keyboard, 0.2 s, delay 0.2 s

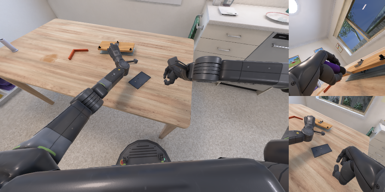R 105 383 334, -38 93 2, 3 -2 100, 1, tips 17 35 106, 18 59 107, 7 43 74, -10 40 66, -21 39 60. L -223 438 672, -44 50 75, 21 86 -46, 23, tips 15 -25 124, 23 -63 125, 6 -64 125, -10 -43 56, -22 -42 51. Base. Head -3 53. Camera 555, 0 85 53, 100 0 0

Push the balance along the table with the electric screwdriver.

L> w1 x15
